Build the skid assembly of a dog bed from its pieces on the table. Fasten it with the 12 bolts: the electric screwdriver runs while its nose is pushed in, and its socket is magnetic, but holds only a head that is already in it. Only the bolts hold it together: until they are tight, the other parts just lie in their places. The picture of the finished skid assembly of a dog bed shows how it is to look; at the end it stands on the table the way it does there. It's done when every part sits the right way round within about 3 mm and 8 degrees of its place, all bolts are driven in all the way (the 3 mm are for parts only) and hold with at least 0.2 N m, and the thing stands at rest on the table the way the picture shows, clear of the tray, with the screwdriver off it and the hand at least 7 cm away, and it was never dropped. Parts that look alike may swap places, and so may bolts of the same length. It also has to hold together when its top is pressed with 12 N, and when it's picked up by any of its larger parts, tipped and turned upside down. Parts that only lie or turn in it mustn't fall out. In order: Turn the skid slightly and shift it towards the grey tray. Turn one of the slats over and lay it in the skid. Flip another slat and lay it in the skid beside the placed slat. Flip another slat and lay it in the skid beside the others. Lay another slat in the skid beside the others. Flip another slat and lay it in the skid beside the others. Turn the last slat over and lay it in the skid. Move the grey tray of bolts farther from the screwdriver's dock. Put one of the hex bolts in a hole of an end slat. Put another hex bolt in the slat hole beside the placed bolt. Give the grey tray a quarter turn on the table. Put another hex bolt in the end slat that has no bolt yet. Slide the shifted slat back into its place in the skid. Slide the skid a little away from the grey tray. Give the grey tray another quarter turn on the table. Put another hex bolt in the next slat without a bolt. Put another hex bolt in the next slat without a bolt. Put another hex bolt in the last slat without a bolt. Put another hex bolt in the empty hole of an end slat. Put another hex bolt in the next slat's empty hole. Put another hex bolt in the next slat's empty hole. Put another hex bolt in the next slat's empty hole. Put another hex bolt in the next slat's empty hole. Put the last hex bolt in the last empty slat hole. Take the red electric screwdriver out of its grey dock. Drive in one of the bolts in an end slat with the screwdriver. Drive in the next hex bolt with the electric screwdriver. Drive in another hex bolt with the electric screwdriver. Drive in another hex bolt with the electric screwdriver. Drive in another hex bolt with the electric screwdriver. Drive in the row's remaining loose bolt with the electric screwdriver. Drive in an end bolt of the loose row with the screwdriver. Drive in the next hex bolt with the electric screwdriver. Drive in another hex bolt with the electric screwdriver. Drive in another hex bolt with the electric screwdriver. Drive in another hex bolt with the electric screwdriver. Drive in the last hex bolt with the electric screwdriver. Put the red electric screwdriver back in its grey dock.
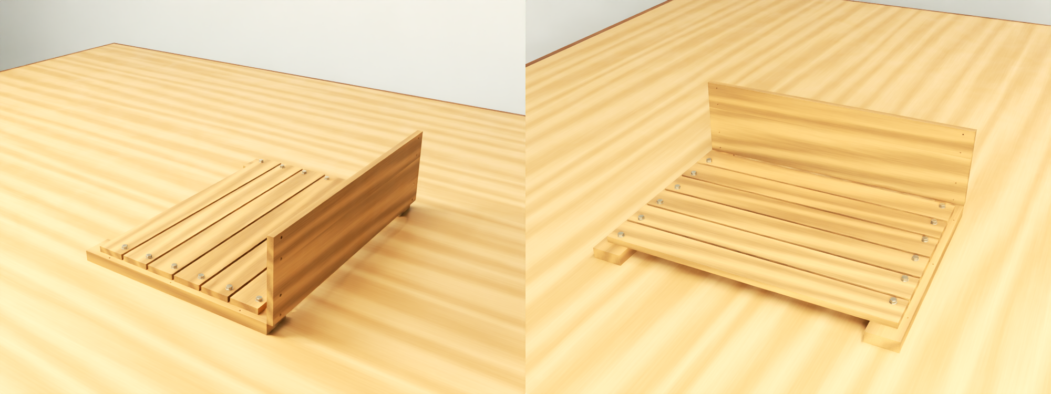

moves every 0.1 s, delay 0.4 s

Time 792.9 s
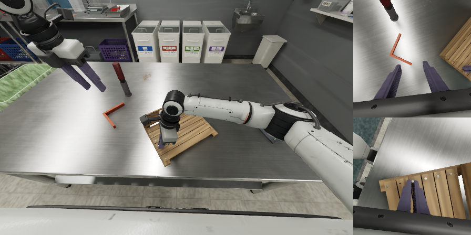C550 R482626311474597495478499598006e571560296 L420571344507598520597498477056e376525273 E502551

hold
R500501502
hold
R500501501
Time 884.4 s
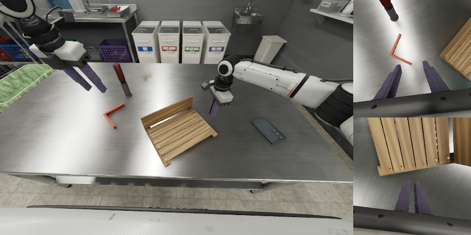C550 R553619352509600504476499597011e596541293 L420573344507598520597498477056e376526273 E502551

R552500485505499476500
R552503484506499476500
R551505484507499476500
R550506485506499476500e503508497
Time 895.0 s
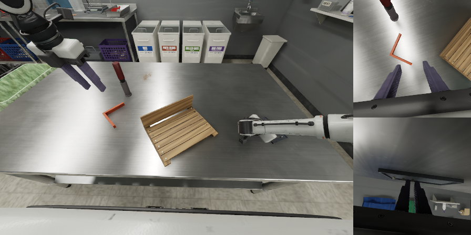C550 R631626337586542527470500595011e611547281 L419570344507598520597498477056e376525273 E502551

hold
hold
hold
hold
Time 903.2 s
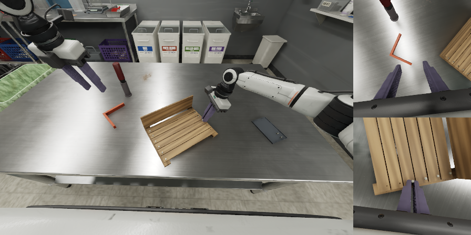C550 R538627350474597495478499598006e596549291 L420571344507598520597498477056e376525273 E502551

hold
hold
R500501500
hold
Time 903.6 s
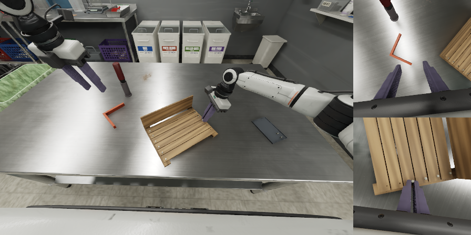C550 R538627350474597496478499598009e596549291 L420571344507598520597498477056e376525273 E502551

R500500500
R500497500
R502493500500500499500
R508487499501500496500
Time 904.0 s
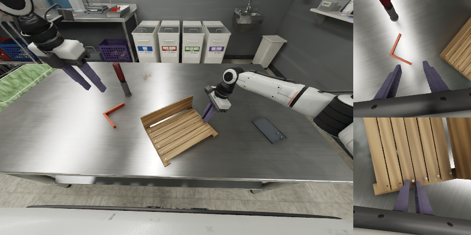C550 R538627350474597495478499598011e596549291 L420571344507598520597498477056e376525273 E502551

R516484496502500491500
R528484492503500484500
R538487490504500479500
R546492489505499476500e510480496
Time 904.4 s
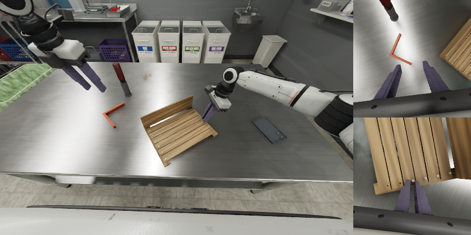C550 R539625350476597495478499598011e597547291 L420571344507598520597498477056e376525273 E502551

R551496487506499474500
R553497486506500474500
R553499485505500474500
R553499486505500475500
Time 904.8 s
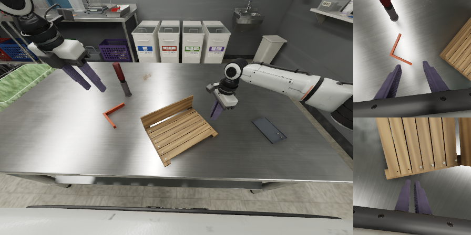C550 R553618346502600501478499597011e601539290 L420571344507598520597498477056e376525273 E502551

R552500486505500475500e505497496
R551501485505500475500 Le500500500
R551503485505500476500e503504498
R551506485505500476500
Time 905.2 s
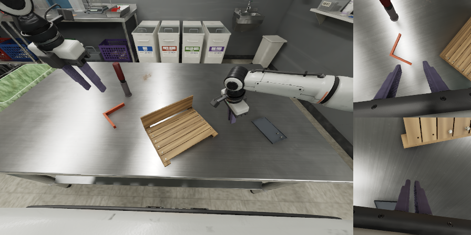C550 R576617340540591511477499597011e605536287 L420571344507598520597498477056e376525273 E502551

R547505486505500476500
R540510487504500479500
R532513490504500484500
R521512493503500490500
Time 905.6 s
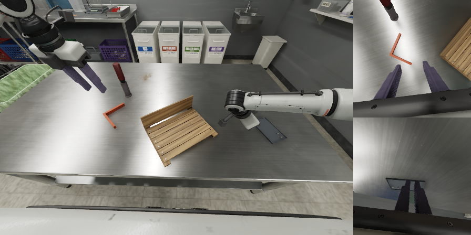C550 R600616334570569518476499597011e608536285 L419570344507598520597498477056e376525273 E502551

R512509496501500494500
hold
hold
hold
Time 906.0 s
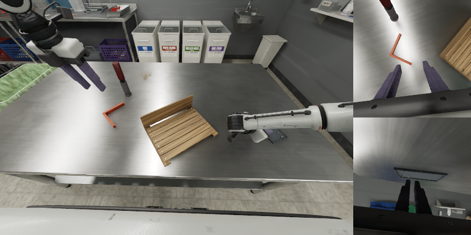C550 R616620328586546521476500597011e607543285 L420570344507598520597498477056e376525273 E502551

hold
hold
hold
hold
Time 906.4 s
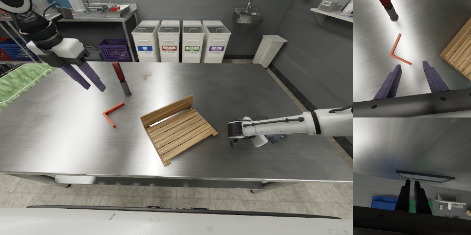C550 R618622328588542522476500597011e606544286 L420570344507598520597498477056e376525273 E502551

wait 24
R501501500
R506501501
R512501502
R520501504e506495495
R525502506
R525504506
R523505505
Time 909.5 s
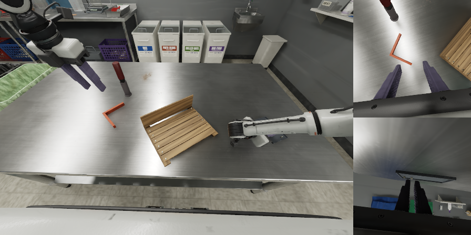C550 R620622328588542521476500597011e607544285 L420570344507598520597498477056e376525273 E502551

R514505503e508506493
R506507501
R502506501
R500503501
